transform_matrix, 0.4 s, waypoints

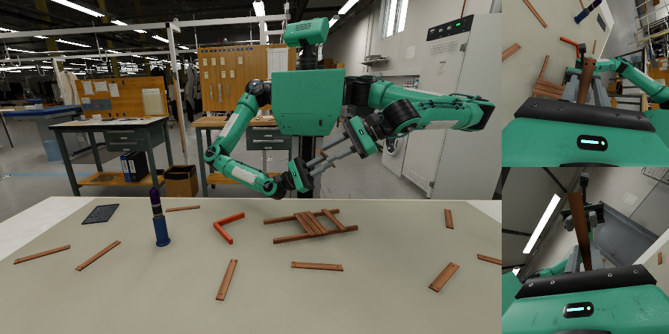R 546 109 261, 3 83 56, 65 41 -64, 19. L 582 114 300, 0 -85 -53, -64 -41 65, 32. Base. Camera 1326 106 515, -90 -29 -33, -30 95 -4
right matrix: 0.757 0.652 0.027 0.546 -0.383 0.410 0.828 0.109 0.529 -0.637 0.561 0.261; gripper: 0.019
left matrix: 0.767 -0.641 -0.003 0.582 -0.344 -0.407 -0.846 0.114 0.541 0.650 -0.533 0.300; gripper: 0.032
base: 0.000 0.000 0.000

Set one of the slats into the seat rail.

right matrix: 0.503 0.830 -0.241 0.537 -0.316 0.436 0.843 0.106 0.804 -0.348 0.482 0.234; gripper: 0.000
left matrix: 0.767 -0.641 -0.003 0.585 -0.344 -0.407 -0.846 0.160 0.541 0.651 -0.533 0.318
